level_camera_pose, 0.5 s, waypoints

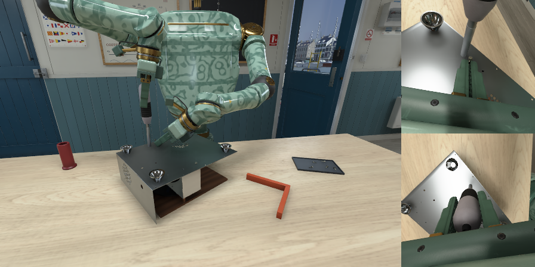R -174 109 571, -20 98 -4, -23 -1 97, 31. L -140 244 573, -77 61 22, 28 1 96, 2. Base. Camera 364, 0 35 94, 100 1 0
R456527393480598496477499597031 L465561393423561522528501596002 B500500500

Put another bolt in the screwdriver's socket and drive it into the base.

R457526392480598497477498597021 L465565394425563521528500596000
